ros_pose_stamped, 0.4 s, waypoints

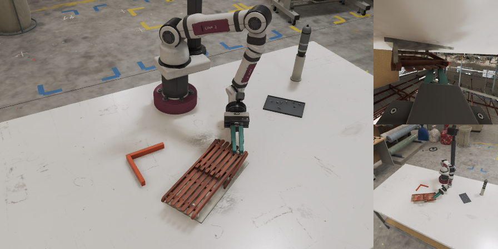R 393 31 59, 85 -48 -22, 50 87 3, 10. Camera 1057 -483 827, -69 35 -63, 45 89 0
pose: {position: {x: 0.3929, y: 0.0309, z: 0.0587}, orientation: {x: 0.212, y: 0.752, z: -0.149, w: 0.607}}
gripper: {position: 0.0100}

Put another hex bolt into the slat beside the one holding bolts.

pose: {position: {x: 0.3931, y: 0.0313, z: 0.0650}, orientation: {x: 0.212, y: 0.753, z: -0.149, w: 0.605}}
gripper: {position: 0.0140}
